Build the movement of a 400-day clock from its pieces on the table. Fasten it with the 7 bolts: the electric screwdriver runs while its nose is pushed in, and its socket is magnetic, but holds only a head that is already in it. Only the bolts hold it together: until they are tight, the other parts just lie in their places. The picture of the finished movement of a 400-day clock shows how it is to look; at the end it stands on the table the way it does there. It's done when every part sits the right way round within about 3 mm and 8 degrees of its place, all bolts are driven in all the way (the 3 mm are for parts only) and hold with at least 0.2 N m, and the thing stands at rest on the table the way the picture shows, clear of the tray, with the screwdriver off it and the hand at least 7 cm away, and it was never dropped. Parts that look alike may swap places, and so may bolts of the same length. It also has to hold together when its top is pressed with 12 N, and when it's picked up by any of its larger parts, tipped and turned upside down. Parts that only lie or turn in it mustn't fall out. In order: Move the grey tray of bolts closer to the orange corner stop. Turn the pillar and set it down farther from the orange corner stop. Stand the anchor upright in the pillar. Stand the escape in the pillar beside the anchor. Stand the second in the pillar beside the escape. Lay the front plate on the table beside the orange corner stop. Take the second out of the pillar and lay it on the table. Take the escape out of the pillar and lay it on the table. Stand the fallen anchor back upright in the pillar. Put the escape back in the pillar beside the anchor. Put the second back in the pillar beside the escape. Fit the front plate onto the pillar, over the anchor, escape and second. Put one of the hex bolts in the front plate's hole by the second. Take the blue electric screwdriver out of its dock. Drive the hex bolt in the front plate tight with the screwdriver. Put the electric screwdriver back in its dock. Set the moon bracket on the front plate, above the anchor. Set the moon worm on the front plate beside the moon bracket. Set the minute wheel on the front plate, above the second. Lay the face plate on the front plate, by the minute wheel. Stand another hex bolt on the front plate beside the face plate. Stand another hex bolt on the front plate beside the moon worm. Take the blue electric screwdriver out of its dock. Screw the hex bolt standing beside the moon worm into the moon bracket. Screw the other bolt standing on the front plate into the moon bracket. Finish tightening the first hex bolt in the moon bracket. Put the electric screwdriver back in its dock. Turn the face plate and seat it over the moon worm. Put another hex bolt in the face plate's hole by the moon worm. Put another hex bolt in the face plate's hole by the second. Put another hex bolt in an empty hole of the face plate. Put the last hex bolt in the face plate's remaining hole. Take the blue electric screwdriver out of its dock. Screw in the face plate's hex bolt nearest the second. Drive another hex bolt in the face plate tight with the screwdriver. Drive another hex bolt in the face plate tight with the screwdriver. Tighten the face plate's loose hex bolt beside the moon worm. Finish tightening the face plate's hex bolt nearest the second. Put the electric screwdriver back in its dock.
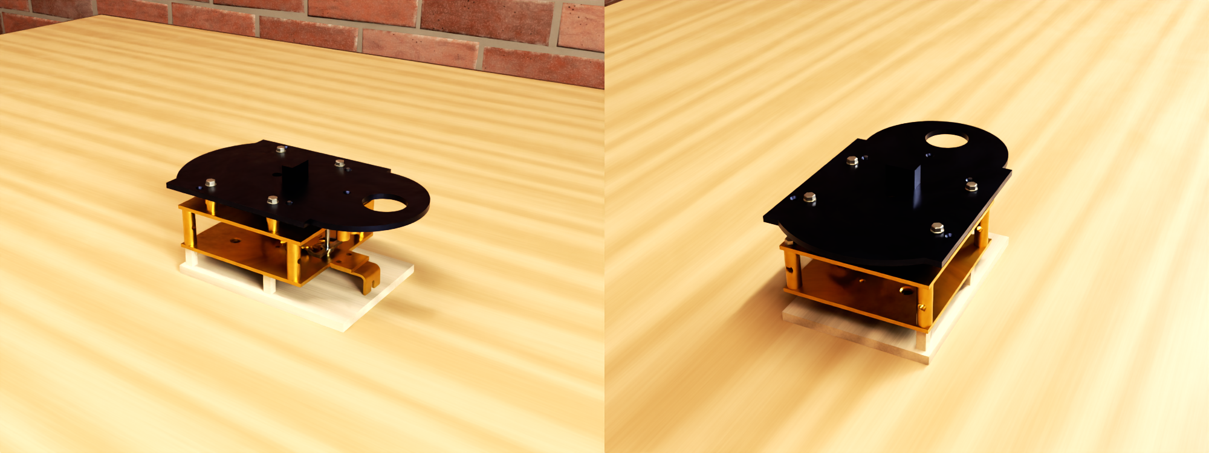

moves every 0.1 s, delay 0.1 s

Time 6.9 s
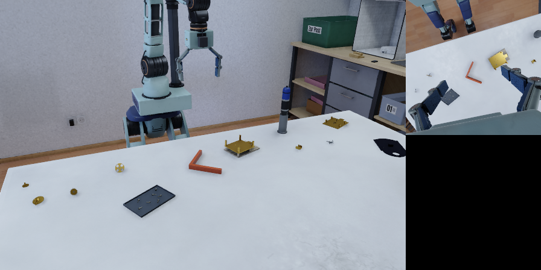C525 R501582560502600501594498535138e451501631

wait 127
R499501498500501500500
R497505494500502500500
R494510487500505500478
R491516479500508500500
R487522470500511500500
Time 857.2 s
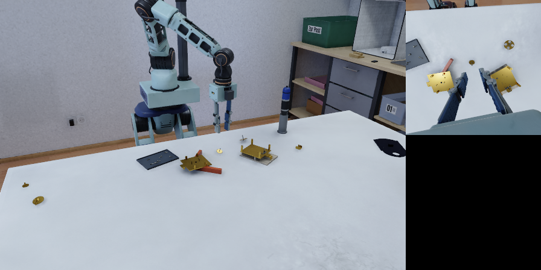C525 R523631554501600502584498554036e453519583

R516500506 B500482500
R517500507e510504497 B500482499
R516500506 B500483500
R516500506 B500483500
R516500506 B500483500
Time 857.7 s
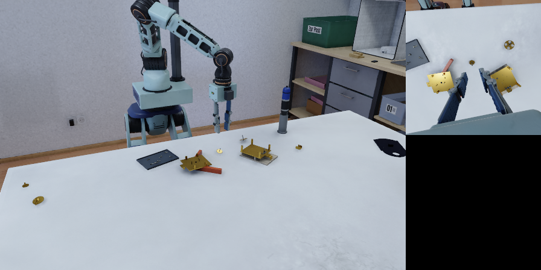C525 R523631554501600502584498554036e450521578

R515500506 B500483500
R516500506 B500484500
R515500506 B500484500
R514500505 B500484500
R515500505 B500484500
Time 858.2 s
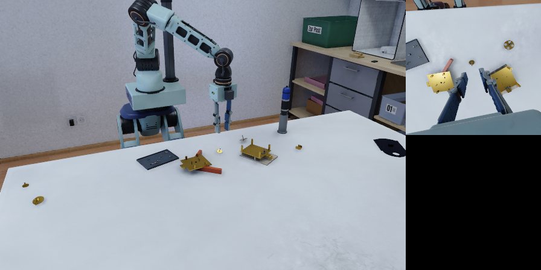C525 R523631554501600502584498554036e448522574

R515500505e509505497 B500485500
R514500506 B500486500
R513500505 B500486500
R513500505 B500486500
R513500505 B500486500
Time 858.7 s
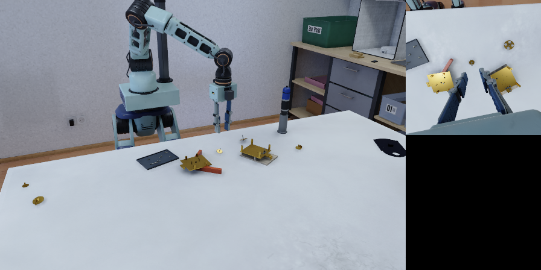C525 R523631554501600502584498554036e446524571

R513500505 B500486500
R512500504 B500487500
R511500504 B500488500
R511500504 B500488500
R510500504 B500489500
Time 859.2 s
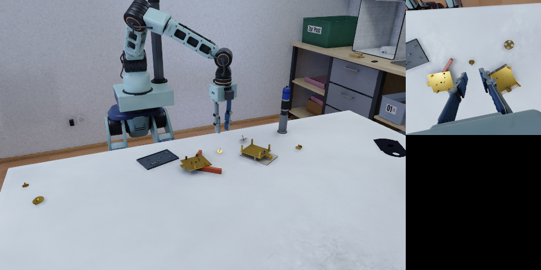C525 R523631554501600502584498554036e444526568

R510500504 B500489500
R510500504 B500490500
R509500503 B500490500
R509500503e505505499 B500491500
R508500503 B500491500
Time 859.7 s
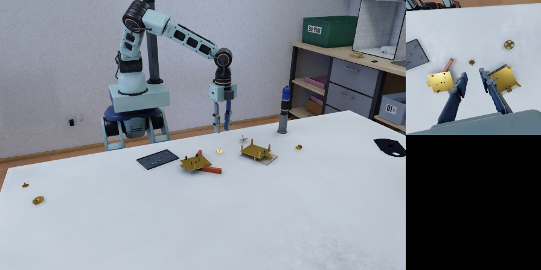C525 R523631554501600502584498554036e443527567

R507500503 B500492500
R507500503 B500493500
R506500502 B500494500
R506500502 B500494500
R505500502 B500494500
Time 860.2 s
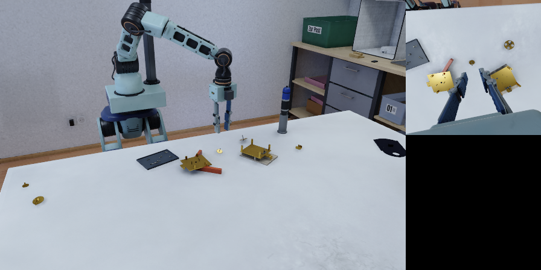C525 R523631554501600502584498554036e442529565

R504500502 B500495500
R504500502 B500496500
R503500501 B500497500
R503500501 B500497500
hold
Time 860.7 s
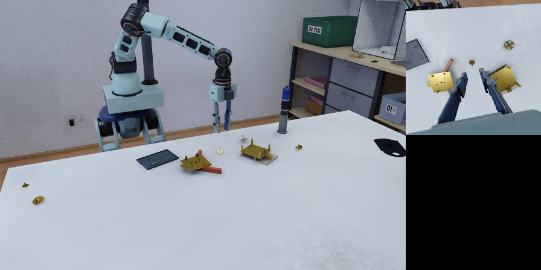C525 R523631554501600502584498554036e442530565

R501500501
R501500500 B500499500
hold
hold
hold
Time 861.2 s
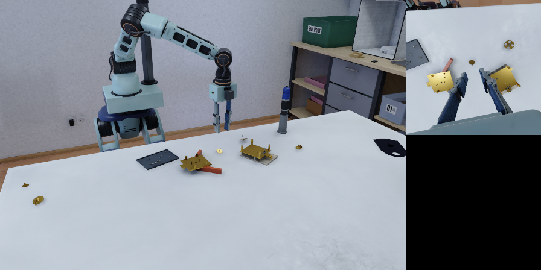C525 R523631554501600502584498554036e442530565

hold
hold
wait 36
R501503498503501502500
R502506496507502504479
R503513492512503506500
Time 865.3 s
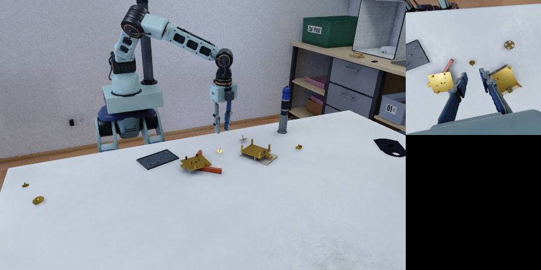C525 R523631554500600503584498554036e442531564

R503518491515504509500
R503524491515504510500
R503526494514504508500
R500524498509503505500
R499520501504501503500
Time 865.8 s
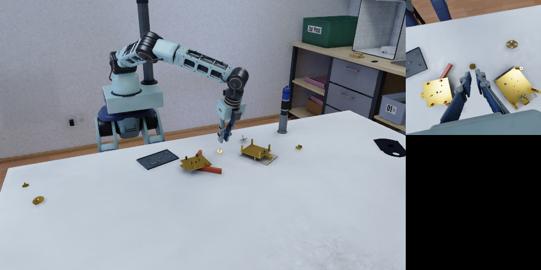C525 R525643549486594531588498547015e455553558

R499513503
R499508502
R499504500
hold
R500500500
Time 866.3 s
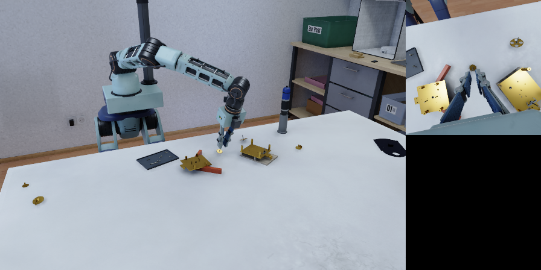C525 R524648550485593533589498546015e457559558

hold
hold
hold
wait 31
R500500501497500499500
R499499503493499498500
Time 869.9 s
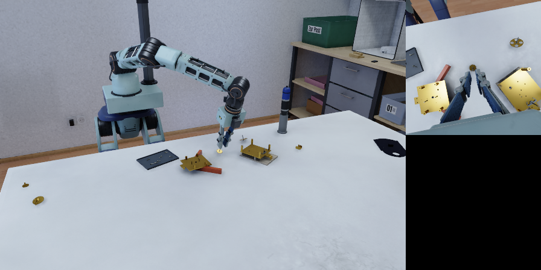C525 R524648550485594532589498546015e457559558

R498498507487498496500e486471503
R497498509482498494500
R497497512476497493500
R496497514473496492500
R496498515474495493500
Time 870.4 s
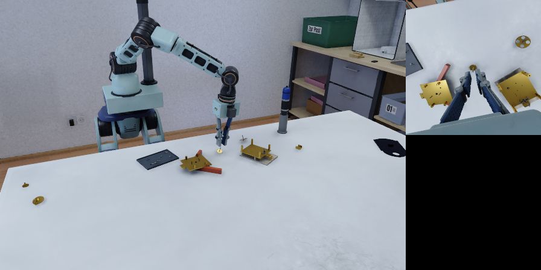C525 R523648555494600499587506549015e451541562

R496499512478496494500e509467535
R498500509483498496500
R499500506490499498500
R499500503495499499500
hold
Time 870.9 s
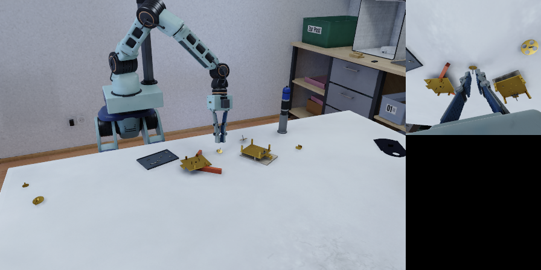C525 R521648561503594467585515551015e454524579

hold
hold
hold
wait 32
R501500499503501501500
R501500497507501502500
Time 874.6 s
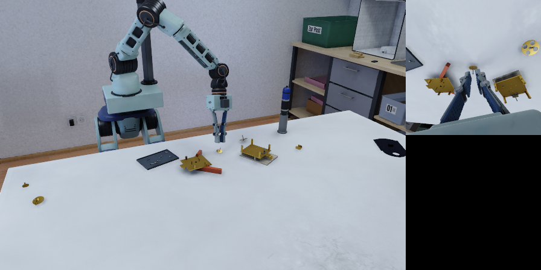C525 R521648561503594467585515551015e455524579

R502501493512502503500
R503501490518503505500
R504501487524503506500e492539462
R504502485528503507500
R503503486527503508500
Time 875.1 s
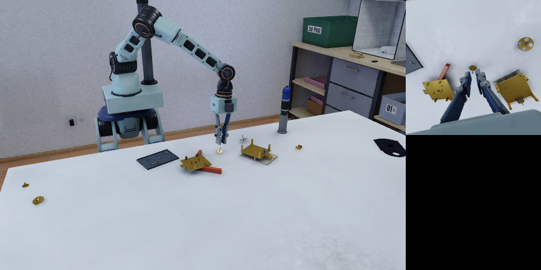C525 R523647556495600493586508550015e451535567

R504503489524503507500
R503503493517502505500
R501502495511502504500
R500501498505501502500
hold
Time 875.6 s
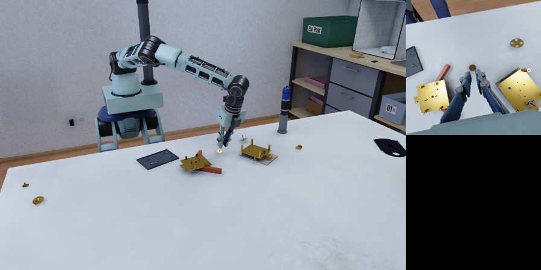C525 R524648550485593532588498547015e457558558

R500500500500500500500
hold
hold
hold
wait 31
R500500501498500500500
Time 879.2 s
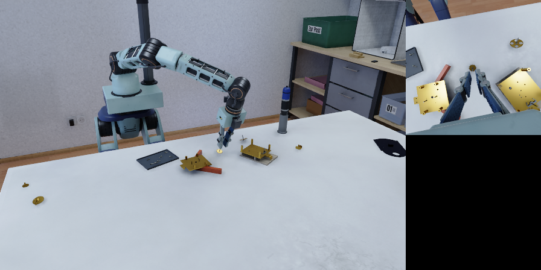C525 R524648550484593533588498547015e457559558

R500499502495499499500
R499498505490499497500
R498498508484498495500e484461506
R496498511478497493500
R496498513473497492500
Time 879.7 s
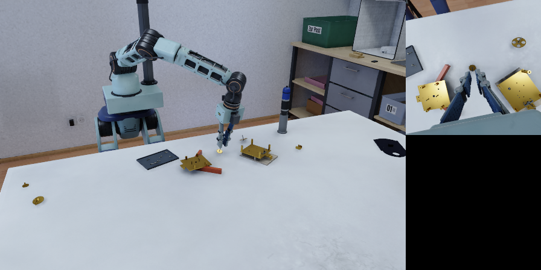C525 R524648552488598518587502549015e454549559

R495498515473497492500e499451535
R496498514475497493500
R497499510481498495500
R498499507488498497500
R498500504494499499500
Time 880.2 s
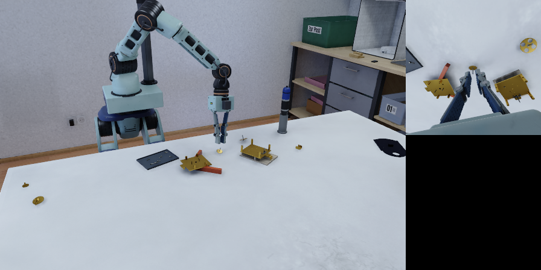C525 R522648560501596473586513550015e454526577

R499500501
R500500500499500500500
hold
hold
hold
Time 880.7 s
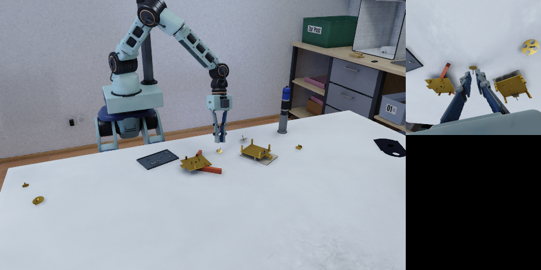C525 R521648561503594467585515550015e455523580

hold
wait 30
R500500499502500500500
R501500498505501501500
R501500495509501503500
R502501492515502504500
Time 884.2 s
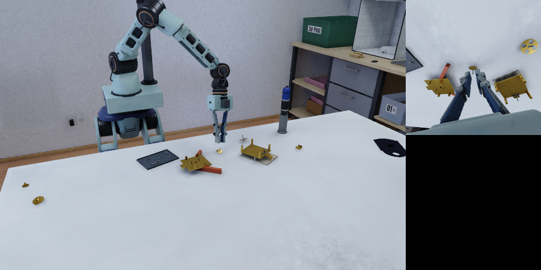C525 R521648560502595470586514550015e454524579

R503501489521503506500
R504501486526503507500e495546460
R505502486528503507500
R504503487526503507500
R503503490521502506500
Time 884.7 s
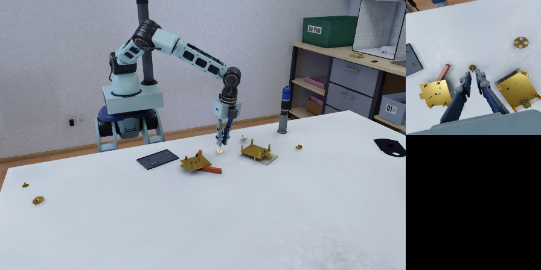C525 R524647553489598515587502549015e452543562

R502503494514502505500
R501501496508501503500
hold
R500500500500500500500
hold
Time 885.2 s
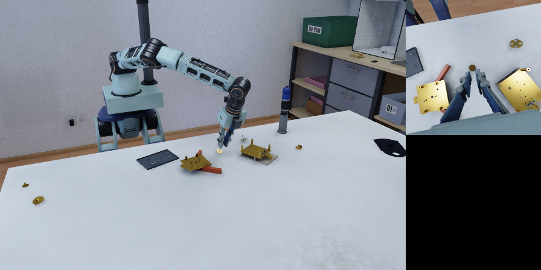C525 R525648550484593534588498547015e458559558

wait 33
R500501500
R499503501500502500500
R498505502500504500500
R497508502499506500500
R496511503499507500500
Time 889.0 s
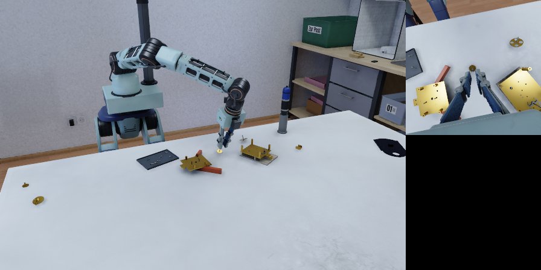C525 R524649550485593534589498545015e457559558

R497511503500505500500
R498509503500503499500
R499506502
R499503501
hold
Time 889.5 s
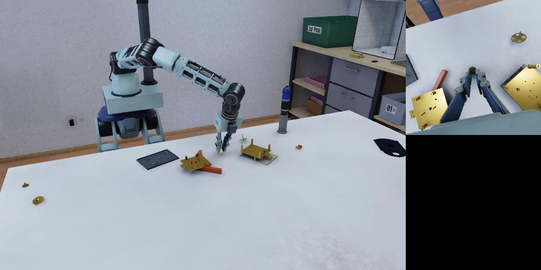C525 R523654552488593534593498537015e455559556

R500501500
hold
hold
R500500500500500500485
hold
hold
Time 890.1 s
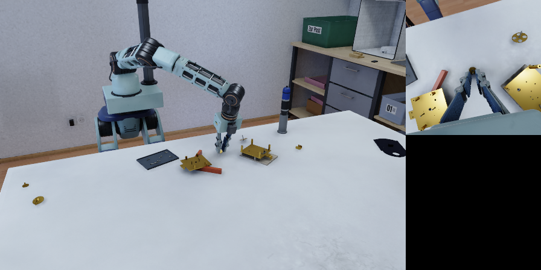C525 R523655552488593534593498537010e454559556

hold
hold
hold
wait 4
R500498500
R500495500
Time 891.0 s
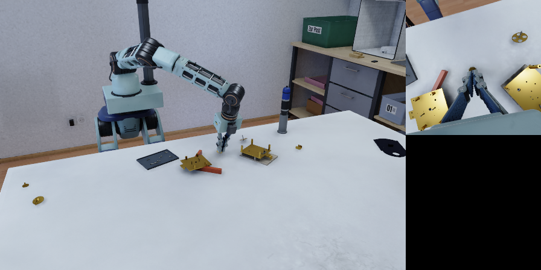C525 R523655552488593534593498537003e454559556

R500490500
R500486500
R500486500
R500489500e499498499
R501492500
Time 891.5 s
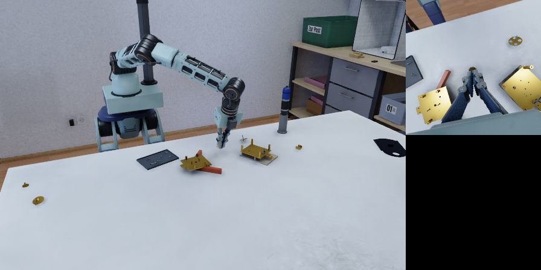C525 R523649552488593534593498538003e454555557

hold
R500499500
hold
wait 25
R498498498499502501500
R494496496498505502500
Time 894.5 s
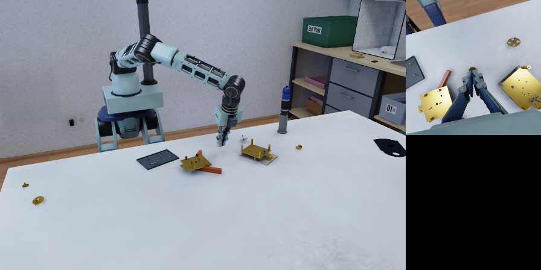C525 R523647552488593534593498537003e453555557

R487492490497510502500
R480489485495515503500
R473486479493521505500
R468485476492526506500
R465485473491529505500e471470503
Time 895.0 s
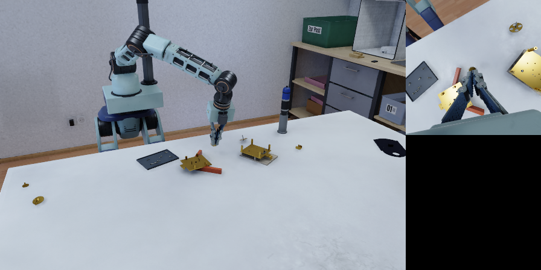C525 R516643546490595530598504519003e446546557

R463486472491530505500
R463488472491530505500
R464490473491531504500
R464491472491531503500e477478509
R463492471492531502500
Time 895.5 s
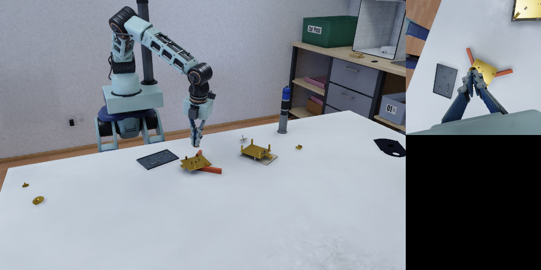C525 R495636530495599516590512457003e432530560

R463495472492531501500
R463498473492531501500
R466500475493528500500
R472501478495524499500
R479501484496518499500
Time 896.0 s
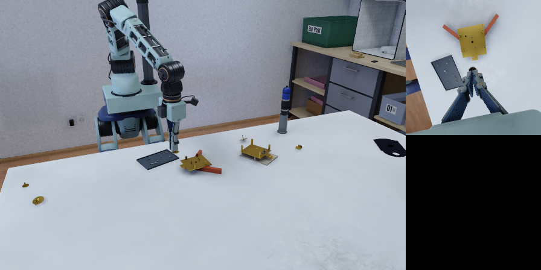C525 R475634514499600503551503414002e422521565

R486501490497512500500
R494501495498506500500
R498500498
hold
hold
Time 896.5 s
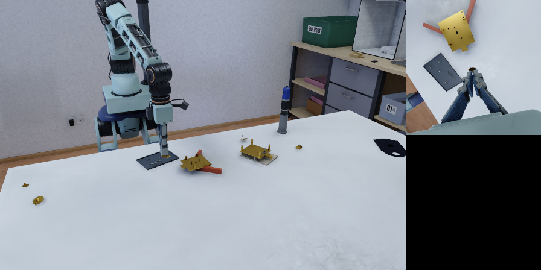C525 R468634508500600499532499405002e420520566

hold
hold
B500502500
B500505500
B500509500
B500512500
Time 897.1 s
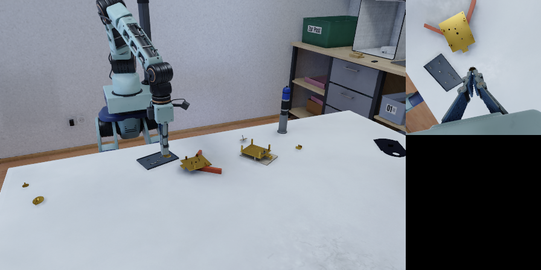C525 R470634509500600499532499405002e420520567

B500515500
B500519500
B500522500
B500524500
B501526499
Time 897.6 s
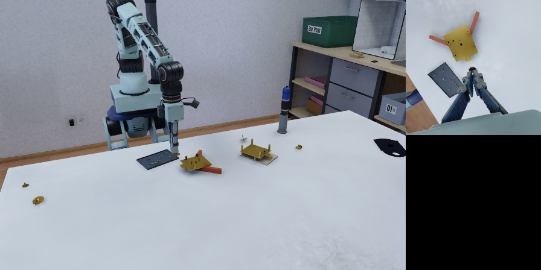C525 R479634513500600499532499405002e429520570

B501529499
B500531500
B500533500
B500534500
B500536500
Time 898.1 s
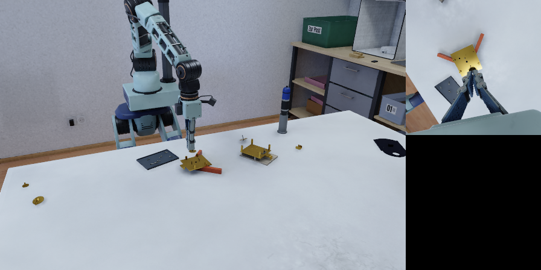C525 R494634518500600499532499405002e444520575

B500537500
B501538499
B501539499
B500539500
R500500500 B500539500
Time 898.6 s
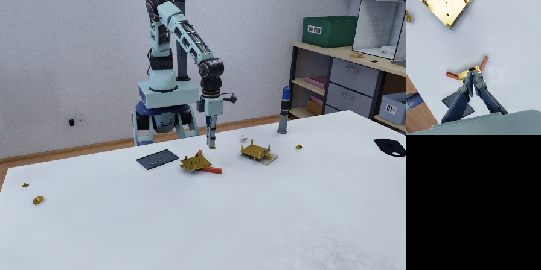C525 R513634525500600499532499405002e463520582

B500539499
B501539499
B500538500
B500537500
B500535500
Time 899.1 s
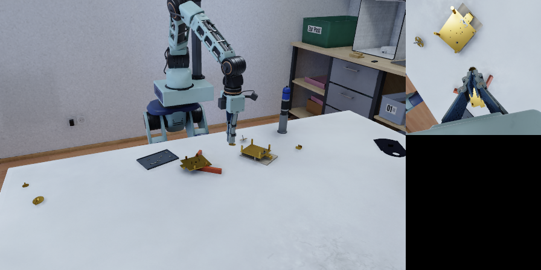C525 R533634532500600499532499405002e483520590

B501532500
B501531500
B500530499
B500527499
B500524500
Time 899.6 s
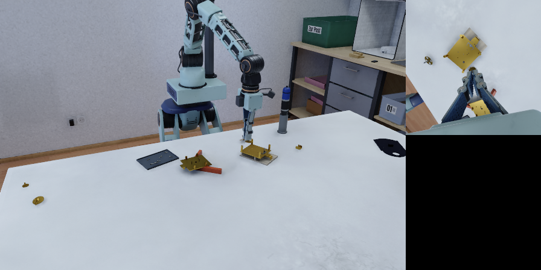C525 R549634538500600499532499405002e499520596

B500522500
B500519500
B500516500
B500513500
B500510500
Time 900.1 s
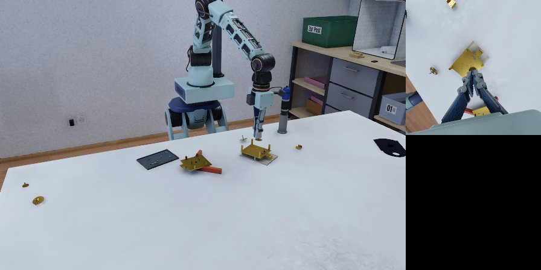C525 R559634542500600499532499405002e510520600

B500507500
hold
hold
hold
hold
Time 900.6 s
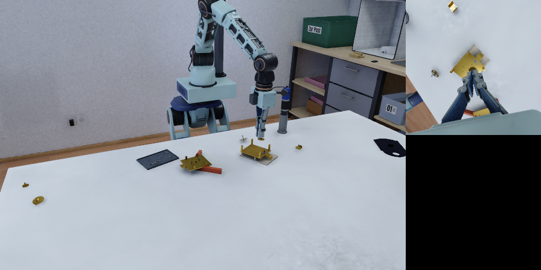C525 R561634543500600499532499405002e513520601

hold
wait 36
R500502500
R500505500
R500510501
R500516501
